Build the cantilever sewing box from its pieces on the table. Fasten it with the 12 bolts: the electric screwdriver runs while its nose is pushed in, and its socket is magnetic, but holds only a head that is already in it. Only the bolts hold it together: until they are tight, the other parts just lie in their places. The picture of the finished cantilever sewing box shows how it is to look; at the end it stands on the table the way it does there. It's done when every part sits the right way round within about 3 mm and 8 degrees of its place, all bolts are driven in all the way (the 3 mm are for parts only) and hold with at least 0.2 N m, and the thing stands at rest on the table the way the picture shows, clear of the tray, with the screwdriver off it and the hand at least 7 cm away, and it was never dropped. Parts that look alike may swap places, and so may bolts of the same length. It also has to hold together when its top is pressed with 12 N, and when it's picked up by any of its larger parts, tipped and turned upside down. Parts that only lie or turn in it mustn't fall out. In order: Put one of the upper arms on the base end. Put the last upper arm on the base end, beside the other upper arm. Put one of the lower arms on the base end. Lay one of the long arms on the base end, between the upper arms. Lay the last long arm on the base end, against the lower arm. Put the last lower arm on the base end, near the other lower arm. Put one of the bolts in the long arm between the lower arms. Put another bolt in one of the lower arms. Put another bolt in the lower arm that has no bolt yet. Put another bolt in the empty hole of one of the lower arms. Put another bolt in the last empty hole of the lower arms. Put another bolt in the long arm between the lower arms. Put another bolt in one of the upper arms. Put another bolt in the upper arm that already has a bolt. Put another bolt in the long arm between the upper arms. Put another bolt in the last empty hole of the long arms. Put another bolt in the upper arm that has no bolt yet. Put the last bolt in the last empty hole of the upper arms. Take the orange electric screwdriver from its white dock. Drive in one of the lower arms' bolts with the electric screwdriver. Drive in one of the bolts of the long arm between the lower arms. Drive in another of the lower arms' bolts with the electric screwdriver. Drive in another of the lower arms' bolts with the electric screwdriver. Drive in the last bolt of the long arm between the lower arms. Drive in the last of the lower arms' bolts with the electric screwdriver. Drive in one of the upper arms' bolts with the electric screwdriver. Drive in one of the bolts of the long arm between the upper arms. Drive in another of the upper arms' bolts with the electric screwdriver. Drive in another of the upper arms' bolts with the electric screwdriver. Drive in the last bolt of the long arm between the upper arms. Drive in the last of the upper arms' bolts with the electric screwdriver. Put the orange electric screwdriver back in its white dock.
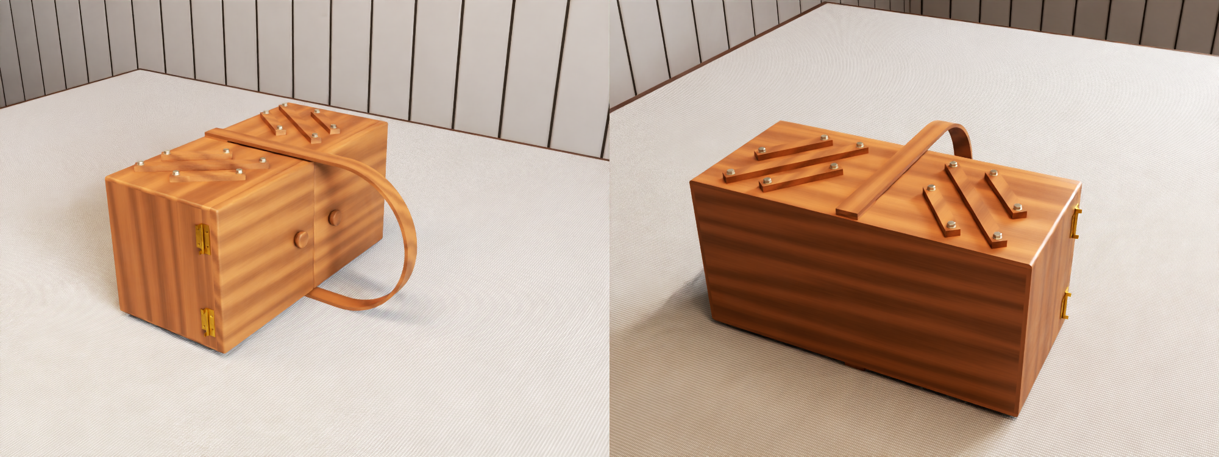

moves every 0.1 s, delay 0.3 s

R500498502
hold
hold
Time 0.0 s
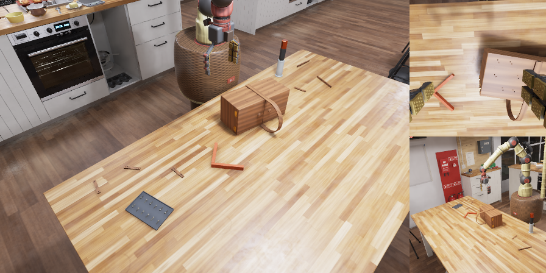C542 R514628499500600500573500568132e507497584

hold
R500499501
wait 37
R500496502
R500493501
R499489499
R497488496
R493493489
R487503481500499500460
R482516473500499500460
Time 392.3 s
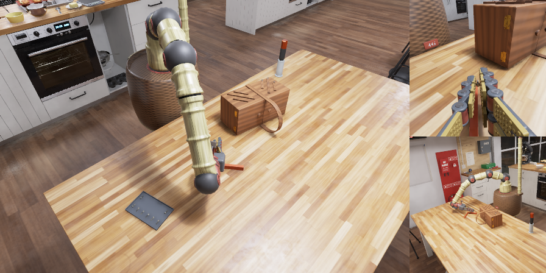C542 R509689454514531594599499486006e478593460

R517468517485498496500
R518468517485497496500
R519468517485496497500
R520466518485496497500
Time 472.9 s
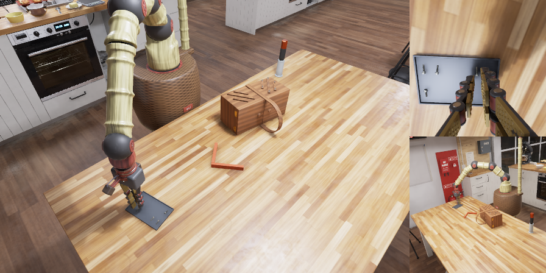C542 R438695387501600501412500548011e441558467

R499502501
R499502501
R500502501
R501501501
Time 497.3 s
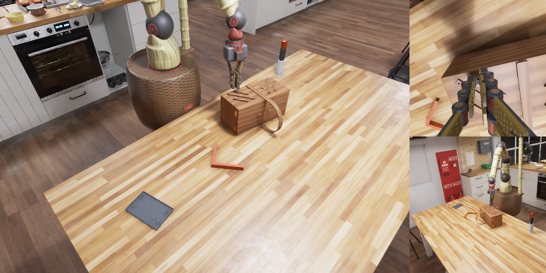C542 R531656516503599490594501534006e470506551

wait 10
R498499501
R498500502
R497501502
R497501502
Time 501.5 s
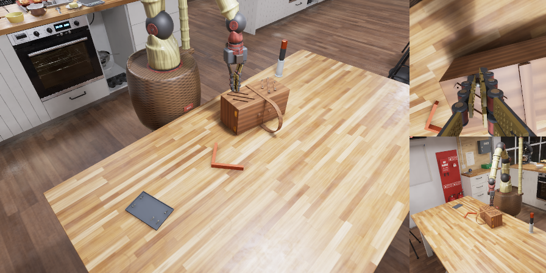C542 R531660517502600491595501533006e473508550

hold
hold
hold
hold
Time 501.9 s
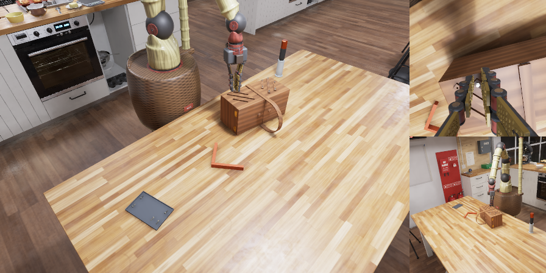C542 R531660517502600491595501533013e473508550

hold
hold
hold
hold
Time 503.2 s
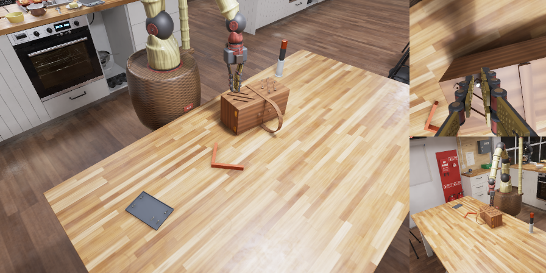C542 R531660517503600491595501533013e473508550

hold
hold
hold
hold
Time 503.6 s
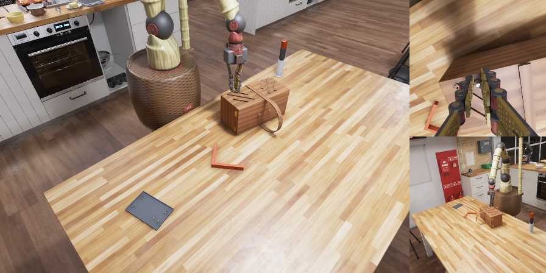C542 R531660517503600491595501533013e473508550

hold
R498499500
R498496500
R498492500500499500500
R497486497500498500500
R492483491500496500500
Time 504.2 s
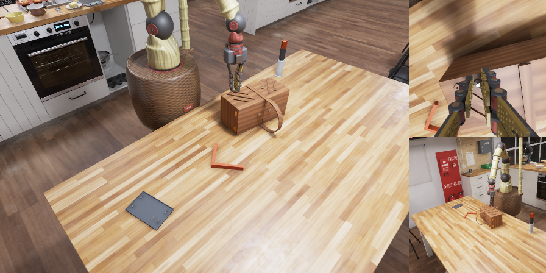C542 R531660517503600491595501533013e473508550

R485483479500492500500
R478488468500487501504
R472495458500482502500
R470501452500479503500
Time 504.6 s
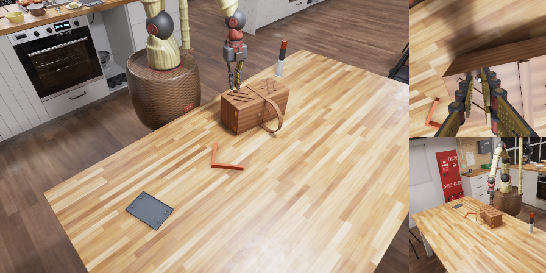C542 R530656515503600491593501535013e469506551

R471506449500478503500
R473509449500478503500
R472511450500478503497
R470512449500479502500
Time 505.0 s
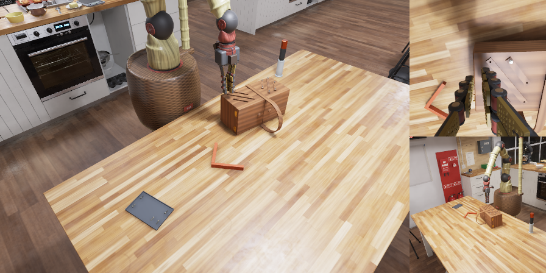C542 R520654500503600493583501556015e466505547

R468513448499479502500
R468514448499478502500
R470514450499478502500
R471514451499478502500
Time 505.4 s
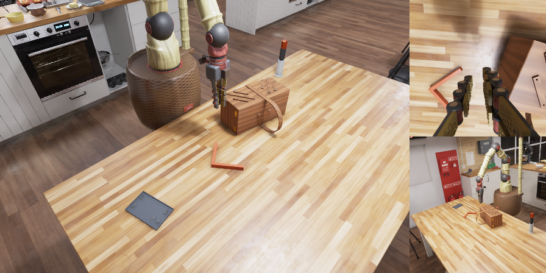C542 R510658479503600496562502578017e468508535

R470515452499478502500
R470516452499478502500
R470515451499478502500
R471514449499478502500
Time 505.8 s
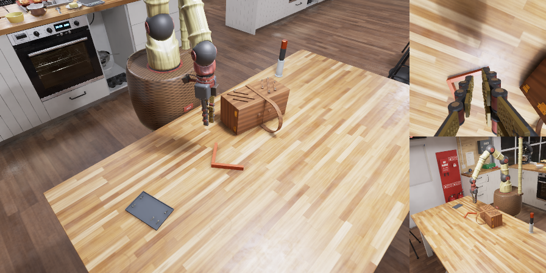C542 R498664458503600497536502593014e467514520

R471513449500478501500
R472514449500478501500
R473515449499478501500
R474516450499478501500
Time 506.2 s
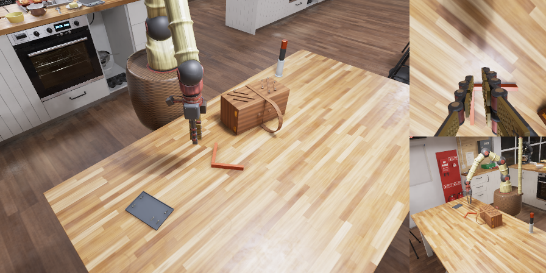C542 R487671438502600498506501600014e465522504

R473515450499478501500
R472514450499478501500
R471513450499478501500
R471512450499478501500
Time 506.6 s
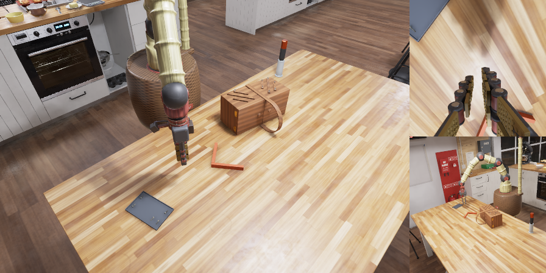C542 R476677418502600500475500597014e460532489

R472512451499478501500
R475515455499479501500
R478518460499482501500
R481520468499485500500
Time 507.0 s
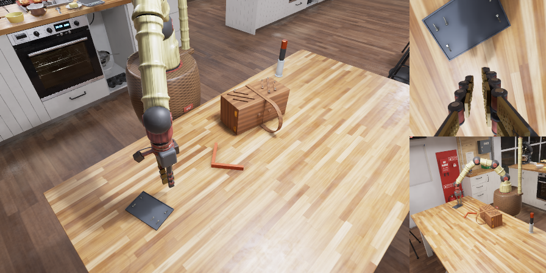C542 R463684394501600502444499583014e454549473

R486518479498489500500
R492515489498494500500
R497510497
R500506500499499500500
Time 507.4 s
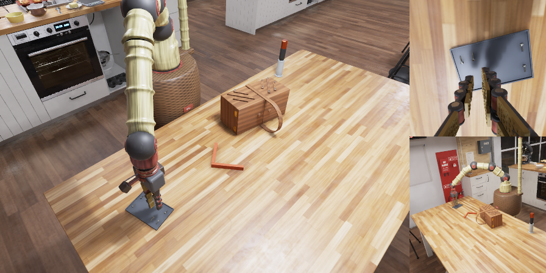C542 R455691380501600503427499568014e450560465

hold
hold
hold
hold
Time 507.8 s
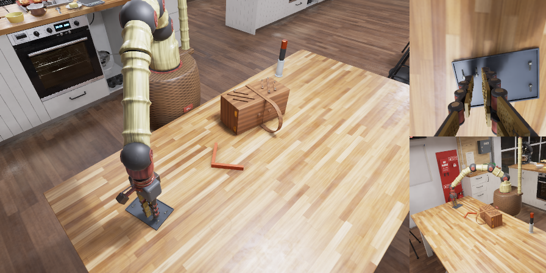C542 R453696377501600501423500564014e449566463

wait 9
R500498501500500500497
hold
hold
R500499501500499500500
R500501501500498500500
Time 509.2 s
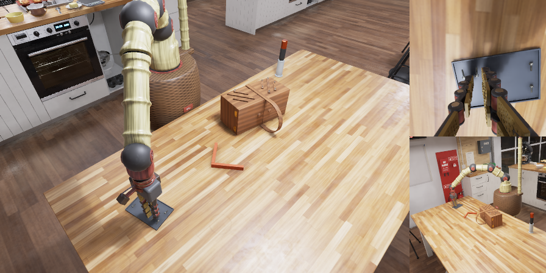C542 R453696377501600501423500564014e449566463

R500503501
R499503502499499500500
R499501502
R499500502
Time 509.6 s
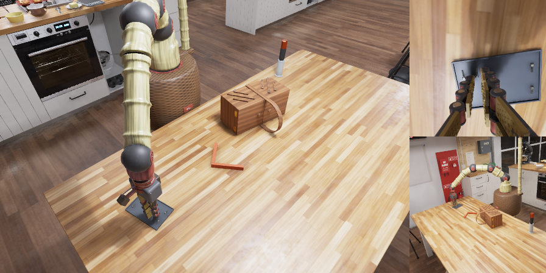C542 R453697377501600502422500563011e449566462

R500500501
hold
R501500501
R501499502500500500489
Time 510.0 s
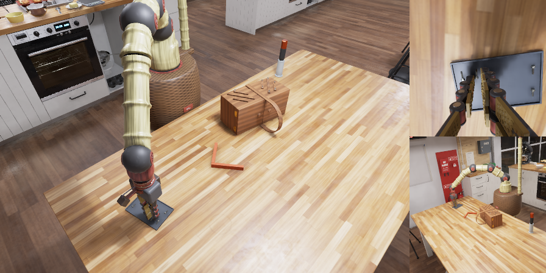C542 R453699377501600501422500562011e449567462

hold
hold
R500497502
hold
R500499501
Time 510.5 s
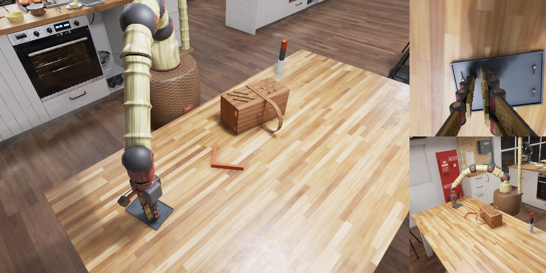C542 R453699377501600501422500562011e449567462

hold
hold
R500498501
hold
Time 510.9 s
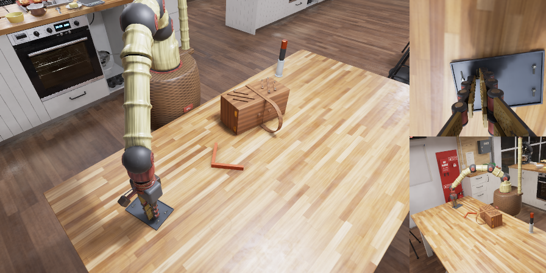C542 R453699377501600501422500562007e449567462

hold
hold
R500498502
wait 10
R500495501
R501492502
R503487504500502500500
R505484508500506500500
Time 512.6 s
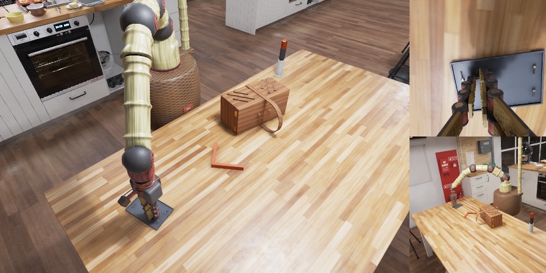C542 R453699377501600501422500562006e449567462

R510483514500513500500
R516485521500520500500
R522490529500529500500
R526493535500535500500
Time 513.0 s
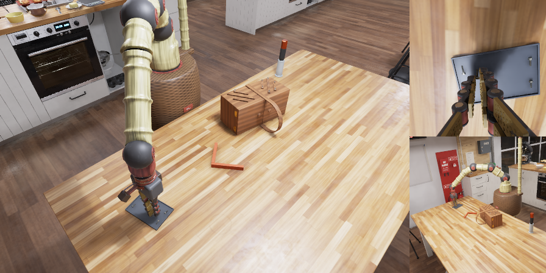C542 R454695379501600501425500567006e450564464

R528496540501539500500
R528495541501540500500
R527495542501540500500
R527495542501540499500
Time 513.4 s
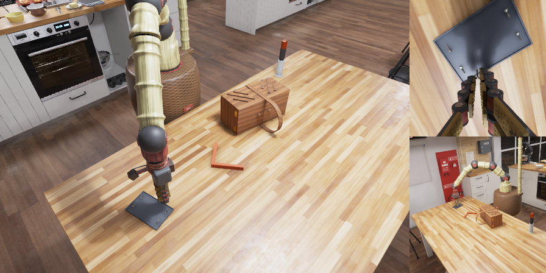C542 R463692390501600500459501591006e454554470

R527495543501540499500
R527496543501540500500
R529497542500540500500
R530497540500540500500
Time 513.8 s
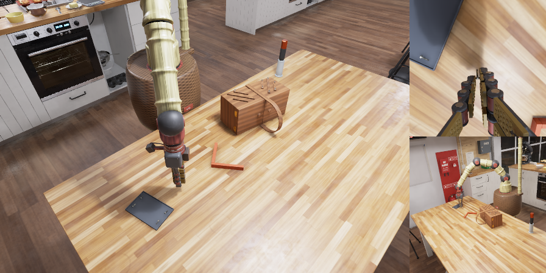C542 R475690409501600500521500598006e462544480

R529496541501540500500
R529496542501540499500
R529497543501540499500
R529498542500540499500
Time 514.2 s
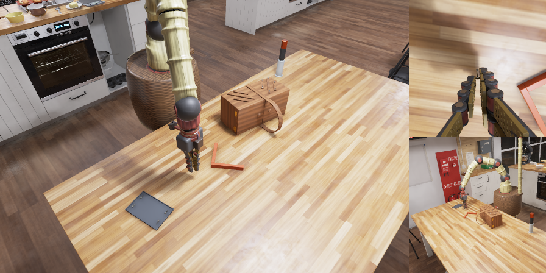C542 R485690424500600499565501576006e467539486

R529497541500540500500
R528498540501539500500
R524500533501533499500
R519504527501527499500
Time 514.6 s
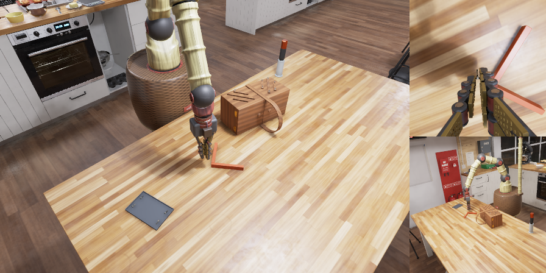C542 R497689441499600499595501530006e473534494

R511508518501518499500
R507510511500510499500
R502509505500504499500
R501507502
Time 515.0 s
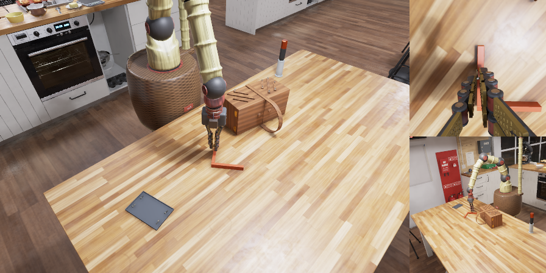C542 R506690454499600500599501487006e480532501

R500504500
R499502499
hold
hold
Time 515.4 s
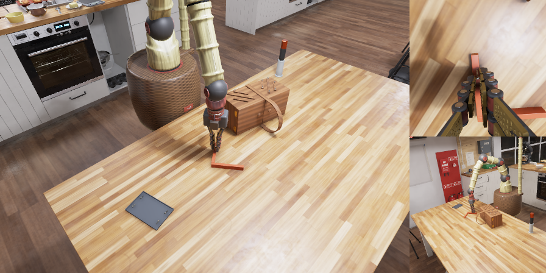C542 R507694455499600500598501481006e482534500

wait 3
R500498501500500500514
R500498501500500500504
hold
R499498501502499500500
R499498502506498499500
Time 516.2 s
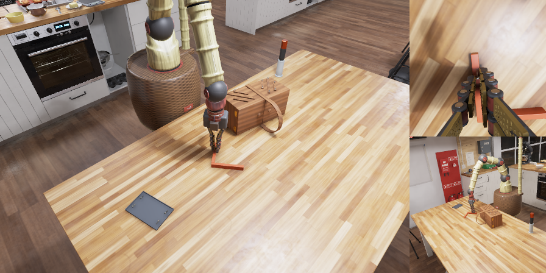C542 R507695455499600500598501481006e482535500

R499497502511497498500
R499497502515497498500
R500497501517498497500
R500498502519500497500
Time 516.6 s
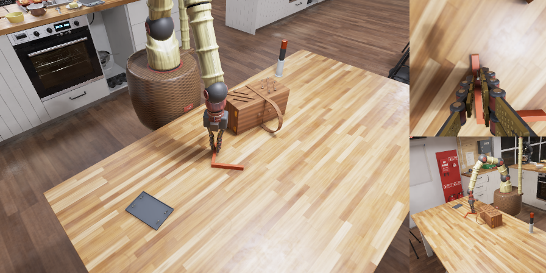C542 R507695455500600505599501483010e482535499

R501498502519500497500
R500499502519500497500
R500499501519500496500
R499499500520500496500
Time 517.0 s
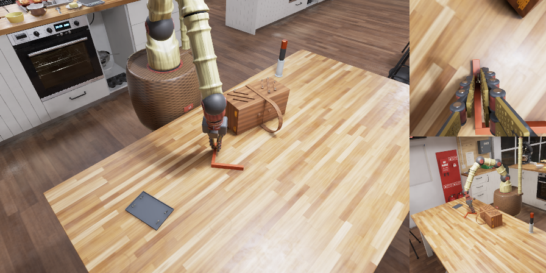C542 R507694456503596529599501485010e480540490

R499499499520500497500
R499500499520500497500
R500500499519500497500
R500500500519501497500
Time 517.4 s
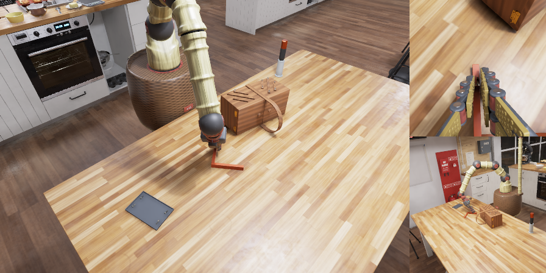C542 R508694455507584554599501486010e479551480

R499500500519501498500
R499501500520500497500
R499501499520500497500
R499502499520500497500
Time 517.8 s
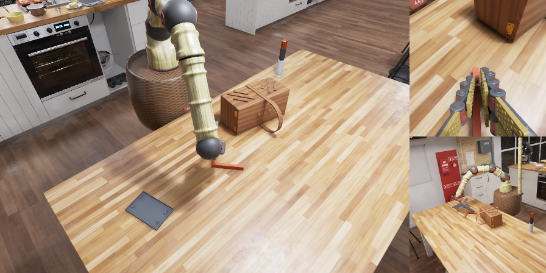C542 R508694454510566574599501486010e478567469

R500502500519500498500
R499502501517500498500
R500501502513500498500
R500500502508500499500
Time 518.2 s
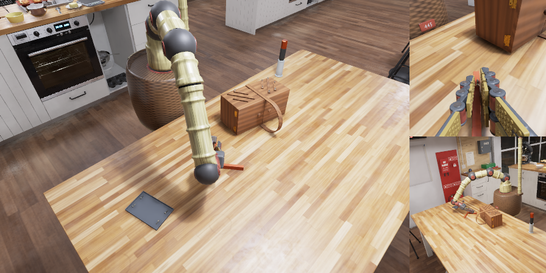C542 R507695453512543589599501486010e477586461

hold
R500498502501501500500
hold
R499499501500500500500
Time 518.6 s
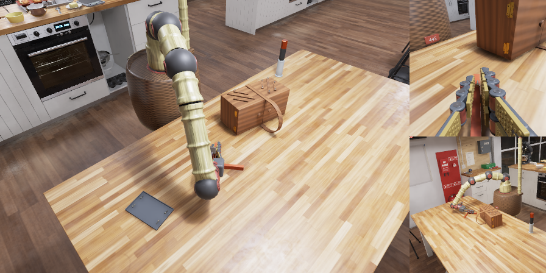C542 R507696453513528595599501487010e477601458

R500499501
hold
hold
hold
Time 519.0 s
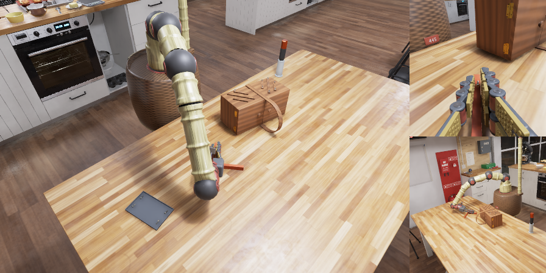C542 R507696453513528595599501486010e477602458

R500499503
R500500503
R500501502
R500500501500500500490
R500498502
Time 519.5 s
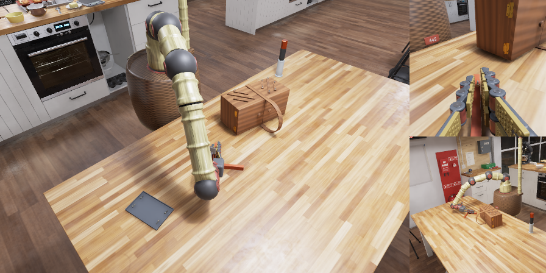C542 R507696453513528595599501486010e477602458

hold
hold
R500498501
hold
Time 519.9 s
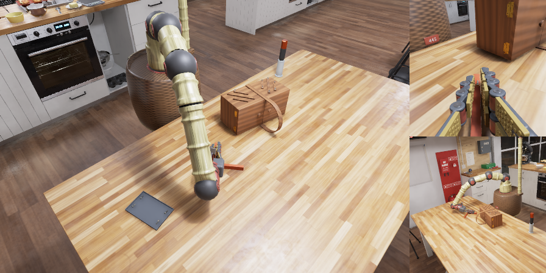C542 R507697453513528595599501486010e477602458

hold
hold
hold
hold
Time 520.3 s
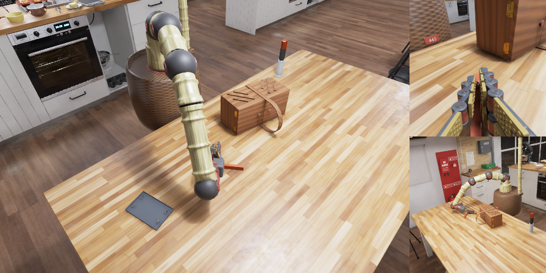C542 R507696453513528595599501486006e477602458

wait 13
R499496501
R499494501
R500488502
R501483503499500500500
R502479505496500500500
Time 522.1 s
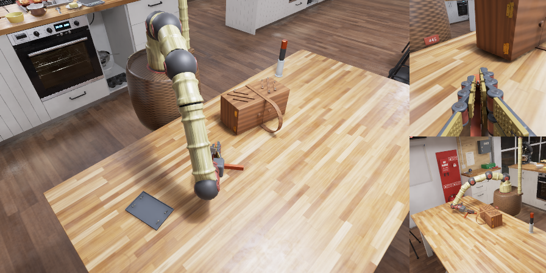C542 R507696453513528595599501486006e477602458

R504477507494500501500
R507475511490499501500
R509476515487499501500
R510476517484499501500
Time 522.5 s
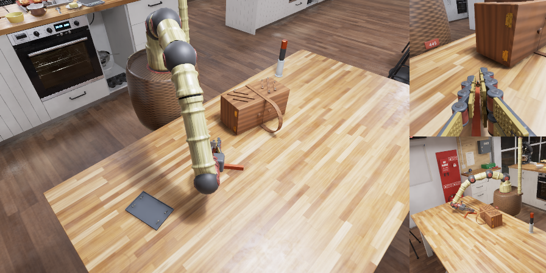C542 R508690454513531594599500486006e477595459

R510476519484499501500
R510475519483499501500
R511476520483499501500
R512475519482499501500
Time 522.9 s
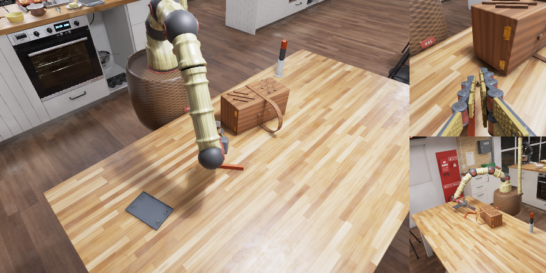C542 R511681460512548587599499487006e479573466

R513474519482499501500
R513471519481499502500
R514469521481499502500
R515466524481498502500
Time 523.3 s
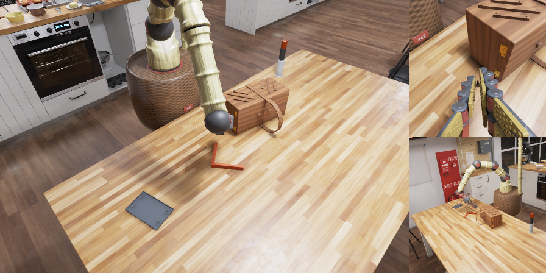C542 R516672468510568573599497488006e481550479

R516467527481498502500
R519470529479498502500
R521476531478498502500
R522482536476497502500
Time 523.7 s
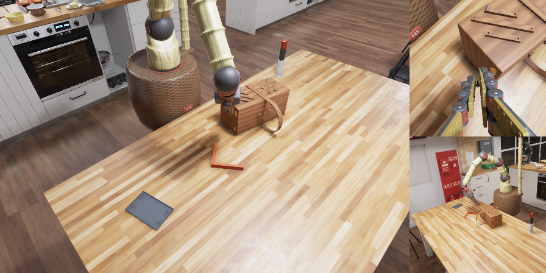C542 R522660477507585552600497491006e480528500

R524488540476497502500
R527491542477497502500
R529494542479497502500
R526499539484497501500
